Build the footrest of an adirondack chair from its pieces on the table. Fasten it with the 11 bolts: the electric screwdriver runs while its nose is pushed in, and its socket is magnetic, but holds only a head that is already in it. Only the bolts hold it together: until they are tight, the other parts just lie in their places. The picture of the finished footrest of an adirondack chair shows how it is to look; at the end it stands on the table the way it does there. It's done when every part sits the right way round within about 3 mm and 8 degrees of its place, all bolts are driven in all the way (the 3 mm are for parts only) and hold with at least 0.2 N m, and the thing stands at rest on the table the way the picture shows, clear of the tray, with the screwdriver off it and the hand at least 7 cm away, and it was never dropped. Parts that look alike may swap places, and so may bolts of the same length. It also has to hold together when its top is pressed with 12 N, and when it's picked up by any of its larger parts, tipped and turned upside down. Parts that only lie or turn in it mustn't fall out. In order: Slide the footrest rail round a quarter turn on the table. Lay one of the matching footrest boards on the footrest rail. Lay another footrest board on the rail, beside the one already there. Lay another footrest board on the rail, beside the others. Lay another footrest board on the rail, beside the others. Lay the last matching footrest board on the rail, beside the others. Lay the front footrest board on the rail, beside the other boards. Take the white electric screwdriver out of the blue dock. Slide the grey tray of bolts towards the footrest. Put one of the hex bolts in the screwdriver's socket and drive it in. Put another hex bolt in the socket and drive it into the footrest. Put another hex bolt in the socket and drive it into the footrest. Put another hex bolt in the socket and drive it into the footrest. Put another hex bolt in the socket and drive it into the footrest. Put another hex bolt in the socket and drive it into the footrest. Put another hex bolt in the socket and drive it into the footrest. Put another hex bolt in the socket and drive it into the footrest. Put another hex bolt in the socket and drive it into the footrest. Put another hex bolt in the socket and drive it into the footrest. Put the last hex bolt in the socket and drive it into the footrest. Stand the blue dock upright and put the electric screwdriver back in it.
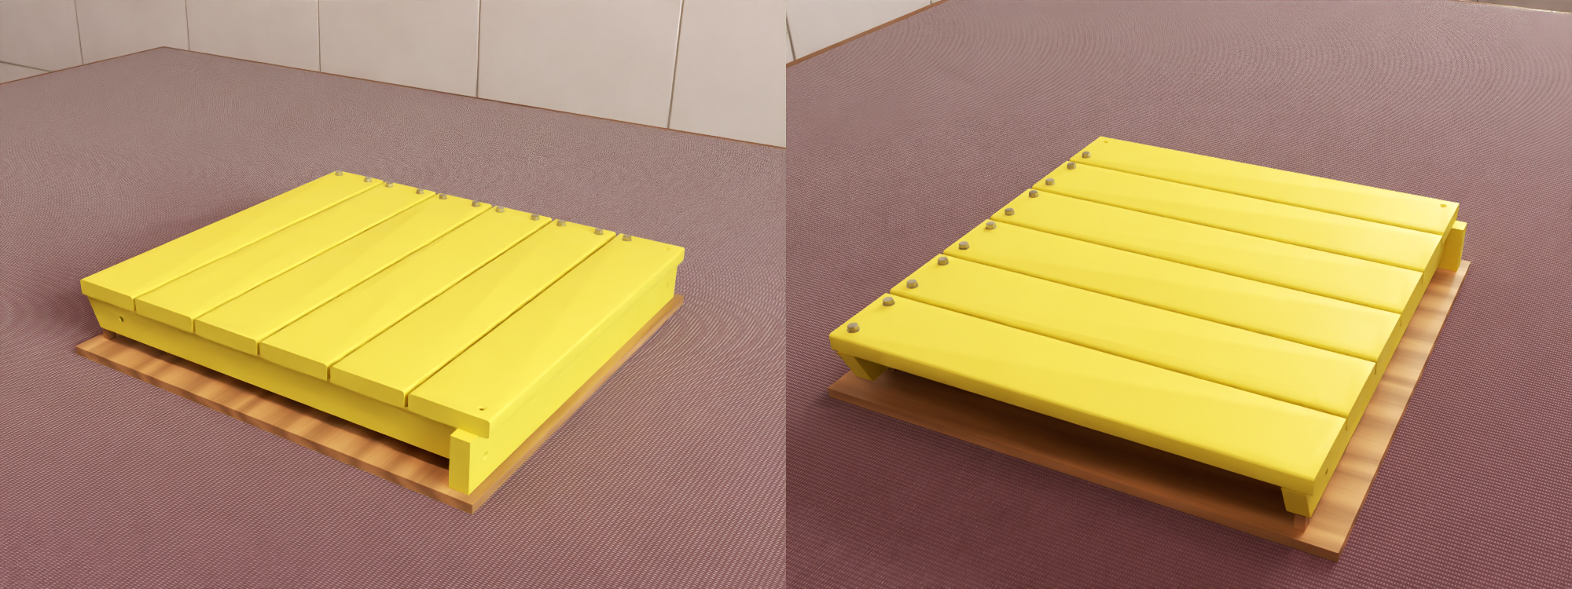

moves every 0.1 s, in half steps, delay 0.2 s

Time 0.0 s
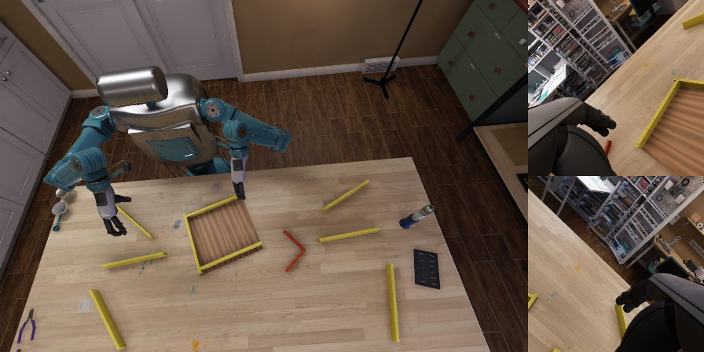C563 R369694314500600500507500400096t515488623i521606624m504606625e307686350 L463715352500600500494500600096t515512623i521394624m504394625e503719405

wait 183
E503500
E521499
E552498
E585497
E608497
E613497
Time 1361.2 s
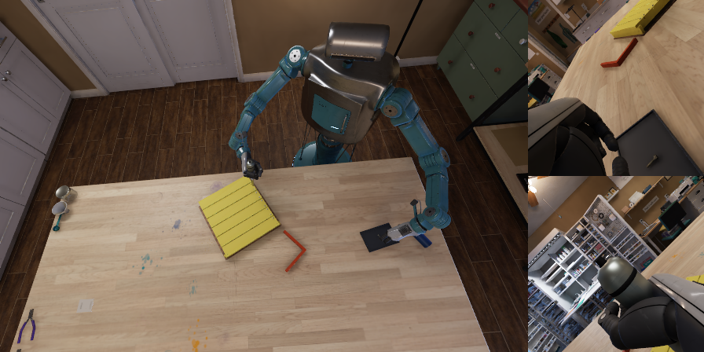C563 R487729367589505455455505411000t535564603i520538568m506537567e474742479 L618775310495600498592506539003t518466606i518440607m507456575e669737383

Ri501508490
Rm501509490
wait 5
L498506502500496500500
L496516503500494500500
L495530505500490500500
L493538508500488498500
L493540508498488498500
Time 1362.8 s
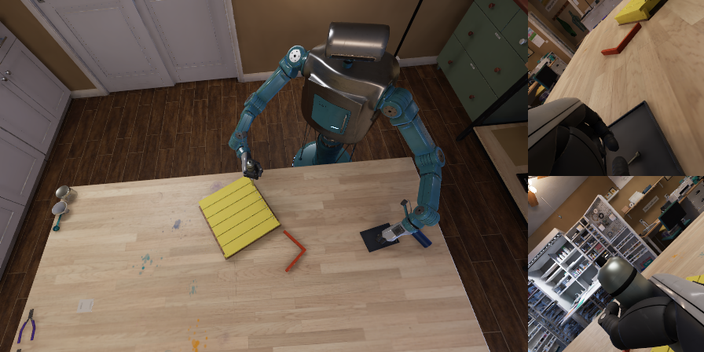C563 R487729367589505455455505411000t535564603i520538568m506537567e474742479 L616786312495600497587506549003t518466606i518440607m507456575e668742388

L500510502
L500504500
Rm500509490
hold
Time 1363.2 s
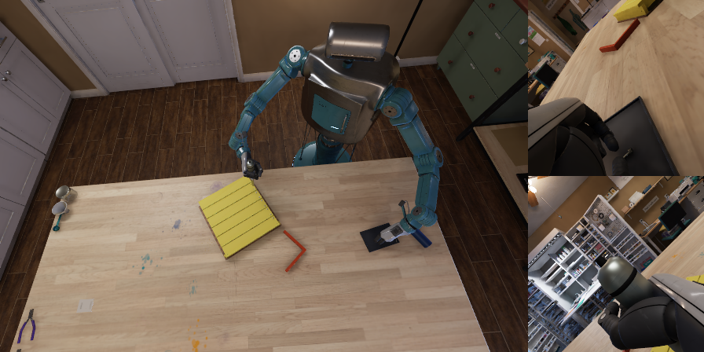C563 R487729367589505455455505411000t535564603i520538568m506537567e474742479 L616789312496600497587505549003t518466606i518440607m507456575e667743389

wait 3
Ri501508490
hold
L500502500
L500504500
L500508502
L500510502
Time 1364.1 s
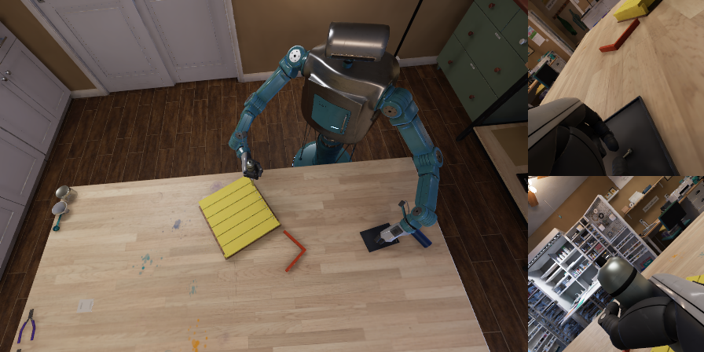C563 R487729367589505455455505411000t535564603i520538568m505537567e474742479 L616789312496600497587505549003t518466606i518440607m507456575e667743388

L502512502
L502510502500498500500
L502510502
L500512502
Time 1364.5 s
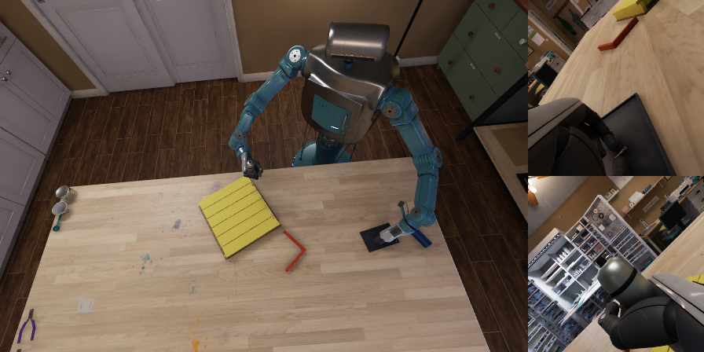C563 R487729367589505455455505411000t535564603i520538568m505537567e474742479 L616791312496600497587506549003t518466606i518440607m507456575e667744389

L500500500
Lt500501502i500500501
hold
hold
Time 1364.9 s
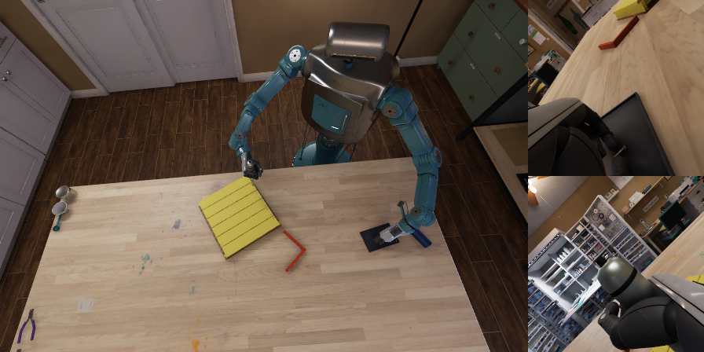C563 R486729367589505455455505411000t535564603i520538568m505537567e474742479 L616791312496600497587505550002t518466606i518440608m507456575e667744389

Lt500501501
hold
Lt500502501
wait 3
Lt499498501i500503500
L500504500t500499499i500502499m500500499
L500506500500500502500t500497498i500504498m500500497
Lt501496498i501504498
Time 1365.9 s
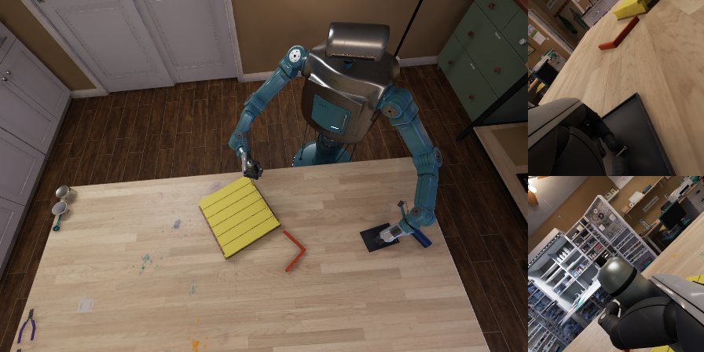C563 R487729367589505455455505411000t535564603i520538568m505537567e474742479 L616791312496600497587505550001t517465606i518442608m507456574e667744389

Lm500500497
L502504500m500500497
Lt500498500i500502500m500500497
L500506502m500500497
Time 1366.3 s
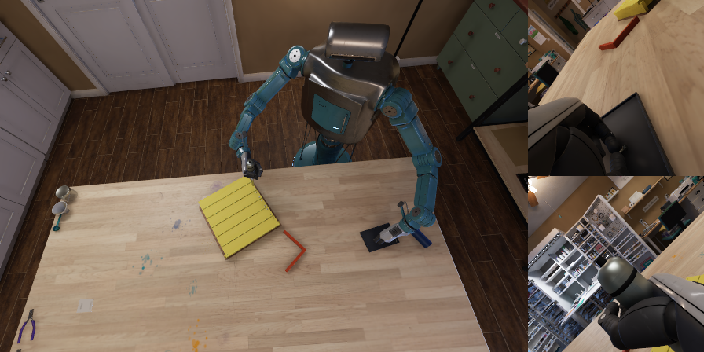C563 R486729367589505455455505411000t535564603i520538568m505537567e474742479 L616791312495600497587506550000t518461604i519445606m507456570e667744389

Lt500498500i500502500m500500497
Lm500500497
Lt500499500i500501500m500500497
L502508500t500500501i500500501m500499498
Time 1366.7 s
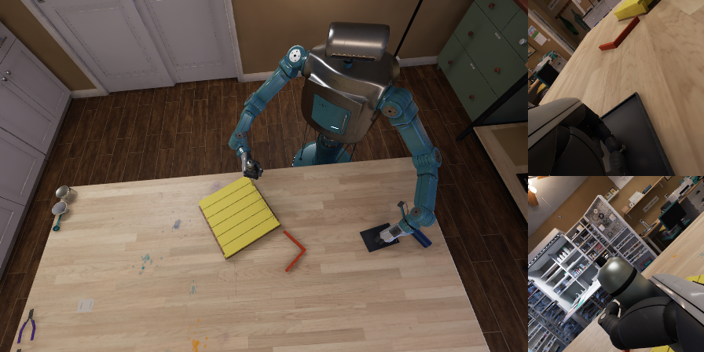C563 R487729367589505455455505411000t535564603i520538568m505537567e474742479 L616791312495600497587506550000t518460604i519446606m507456566e667744389

Lt500501501m499500500
Li500499501m500500502
Lt500500501i500500501m500501504
Lt500498500i500502500m500500502
Rm499509490 L500506502m500499498
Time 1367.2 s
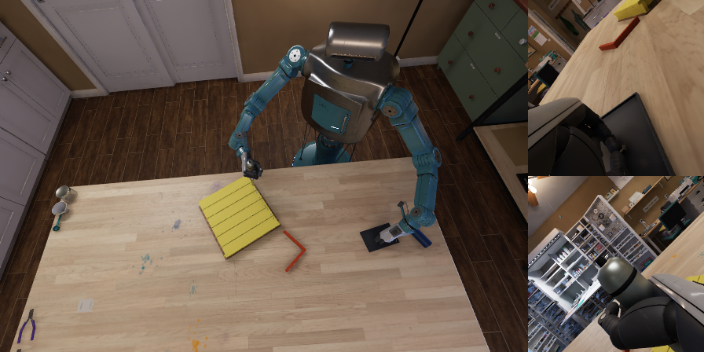C563 R486729368589505455455505411000t535564603i520538568m505537567e474742479 L616791312494600497587506550000t518460604i519446606m507456566e667744389

Lm500500497
Lt500497499m500500497
L502508502i500502499m500499498
Rm500509490 Lm500499498
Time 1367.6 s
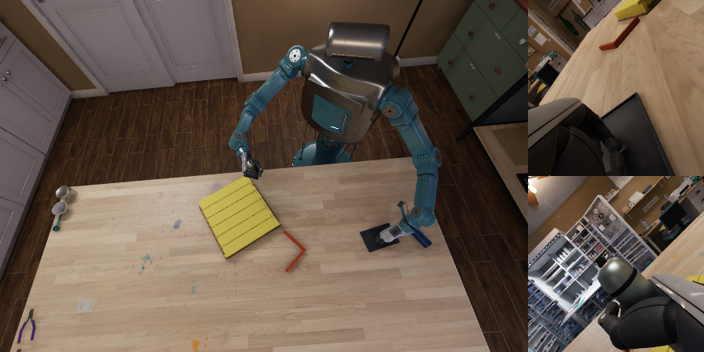C563 R487729367589505455455505411000t535564603i520538568m505537567e474742479 L616791312495600497587506550000t518460605i519446606m507456565e667744389

hold
Rm501509490
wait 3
Ri502508490
Le505492497
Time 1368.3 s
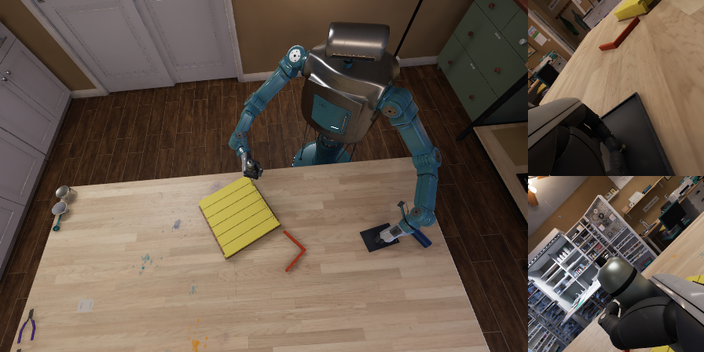C563 R486729368589505455455505411000t535564603i520538568m505537567e474742479 L616791312494600497587506550000t518460604i519446606m507455563e667744389

hold
hold
hold
hold
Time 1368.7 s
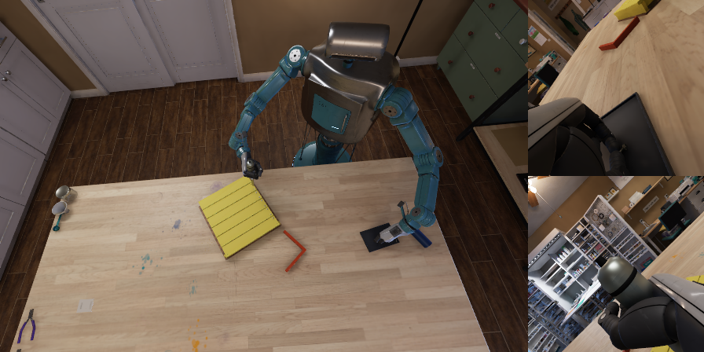C563 R487729368589505455455505411000t535564603i520538568m506537567e474742479 L616791312495600497587506550000t518460604i519446606m507455563e668743389

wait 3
Ri501508490
hold
R502498500 L500506500
R507498503498496500500m500509489 L500502500
R514496507496494499500 L500496502
R523494512495490495500 L500486500
R532492518491484494500 L500474500i500503499
R541492522488478490500 L498462502502500500500
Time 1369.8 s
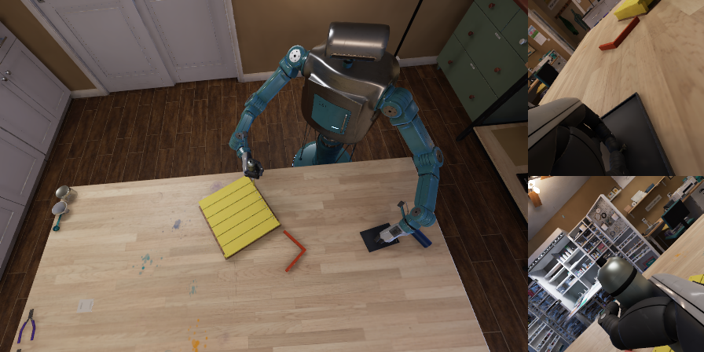C563 R489729369590503457457503410000t535564603i520538568m505537567e475743479 L616791312495600497587506550000t518459605i519446606m507455563e668742389

R550492526485476489500i501508490 L492456510508500500500
R553488528485474489500 L481452518517502503500
R555488529485474489500m500509490 L471456528526502505500t500497499
R553488530483472487500 L458464544536502507500
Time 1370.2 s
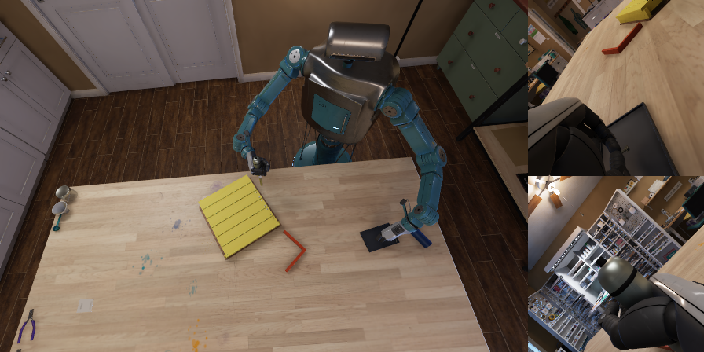C563 R498727374596492472472497404000t535564603i520538568m505537567e480748478 L615783314495600501587504550000t518460605i519447607m507455563e669739387

R554490532483472487500 L446474554546502507500i501503498
R553490530483474487500 L435482563555502509500i501504498
R553490530485474487500 L432488567559502510500
R553490530485472489500 L433488569561502510500
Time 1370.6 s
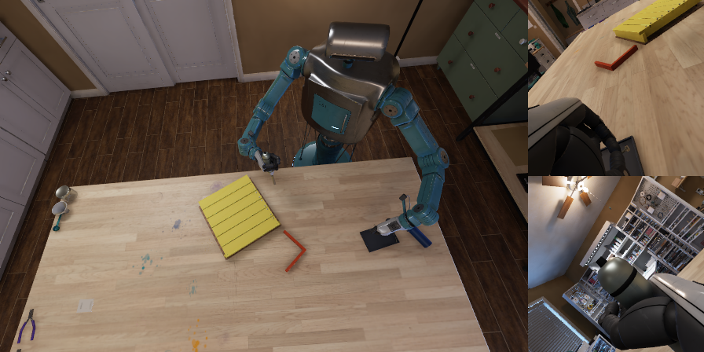C563 R509724381598481492490488401000t535564603i520538568m505537567e487752476 L605775324491595529587494548000t518459605i519446607m507455563e665737381

R553490530483472489500 L433488569561504510500
R555490529483474487500e529510482 L431490572559504510500
R557490529483474487500 L429494572559502510500
R559486530483472489500 L428494574561502510500
